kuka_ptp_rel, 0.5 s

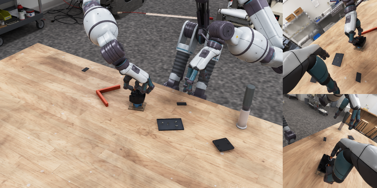R joints 106 26 -105 80 122 -61 -63, 680 9 849, -14 -12 -98, -30 95 -8, 27, tips 24 26 134, 25 90 136, 9 56 79. L joints 35 45 -14 132 36 -88 29, 585 255 934, 0 0 -100, -99 17 0, 119, tips 21 14 152, 30 -130 154, 6 -130 154. Torso joints 480. Base. Camera 1772 676 1699, -71 -42 -56, -52 85 3

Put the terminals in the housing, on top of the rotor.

R: PTP_REL {A1 -1.89, A2 0.91, A3 2.06, A4 -1.05, A5 2.09, A6 -0.37, A7 -2.88}
R: GRIP(11.8)
L: PTP_REL {A1 -0.05, A2 0.03, A3 0.06, A4 -0.01, A5 0.04, A6 0.06, A7 -0.02}
